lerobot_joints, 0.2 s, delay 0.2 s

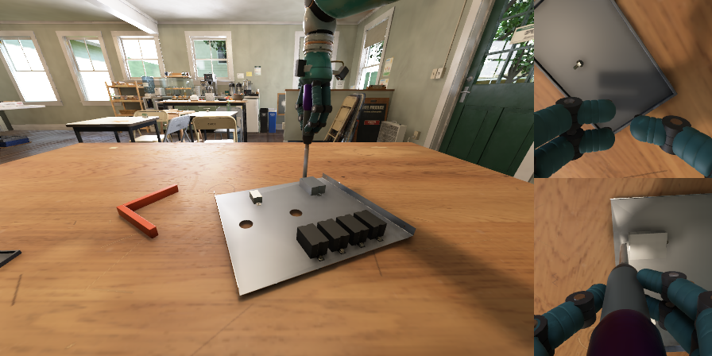R joints 109 23 -63 25 -97 94 4, 670 -100 164, -2 4 -100, -94 -35 0, 20, tips 0 -19 145, 12 19 147, -12 17 146. L joints 101 108 -111 108 -82 57 159, 371 506 55, 0 0 -100, -80 60 0, 10, tips 0 14 129, 12 -13 131, -12 -13 131. Torso joints 428. Base. Head 0 24. Camera 195 0 236, 91 0 -41, 0 -100 0
{"right_j1.pos": 109.4, "right_j2.pos": 23.3, "right_j3.pos": -63.5, "right_j4.pos": 25.1, "right_j5.pos": -96.7, "right_j6.pos": 94.2, "right_j7.pos": 4.1, "right_grip.pos": 16, "right_thumb_x.pos": 0.0, "right_thumb_y.pos": -18.9, "right_thumb_z.pos": 145.3, "right_index_x.pos": 11.5, "right_index_y.pos": 18.7, "right_index_z.pos": 146.8, "right_middle_x.pos": -11.5, "right_middle_y.pos": 17.1, "right_middle_z.pos": 146.5, "left_j1.pos": 101.5, "left_j2.pos": 108.4, "left_j3.pos": -111.2, "left_j4.pos": 107.9, "left_j5.pos": -82.3, "left_j6.pos": 56.7, "left_j7.pos": 159.4, "left_grip.pos": 8, "left_thumb_x.pos": 0.0, "left_thumb_y.pos": 13.8, "left_thumb_z.pos": 129.4, "left_index_x.pos": 11.5, "left_index_y.pos": -13.2, "left_index_z.pos": 130.6, "left_middle_x.pos": -11.5, "left_middle_y.pos": -13.1, "left_middle_z.pos": 130.8, "t1.pos": 427.7, "forward.pos": 0.0, "left.pos": 0.0, "turn_left.pos": 0.0, "pan.pos": 0.0, "tilt.pos": 24.1}

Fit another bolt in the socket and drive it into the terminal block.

{"right_j1.pos": 109.4, "right_j2.pos": 23.0, "right_j3.pos": -63.5, "right_j4.pos": 24.6, "right_j5.pos": -96.7, "right_j6.pos": 94.2, "right_j7.pos": 3.8, "right_grip.pos": 4, "right_thumb_x.pos": 0.0, "right_thumb_y.pos": 11.9, "right_thumb_z.pos": 128.5, "right_index_x.pos": 11.5, "right_index_y.pos": -8.2, "right_index_z.pos": 133.8, "right_middle_x.pos": -11.5, "right_middle_y.pos": -8.0, "right_middle_z.pos": 135.4, "left_j1.pos": 103.0, "left_j2.pos": 105.3, "left_j3.pos": -112.0, "left_j4.pos": 108.2, "left_j5.pos": -82.5, "left_j6.pos": 56.5, "left_j7.pos": 147.9, "left_grip.pos": 8, "left_thumb_x.pos": 0.0, "left_thumb_y.pos": 13.1, "left_thumb_z.pos": 129.4, "left_index_x.pos": 11.5, "left_index_y.pos": -13.3, "left_index_z.pos": 130.5, "left_middle_x.pos": -11.5, "left_middle_y.pos": -13.5, "left_middle_z.pos": 130.7, "t1.pos": 428.7, "forward.pos": 0.0, "left.pos": 0.0, "turn_left.pos": 0.0, "pan.pos": 0.0, "tilt.pos": 24.2}
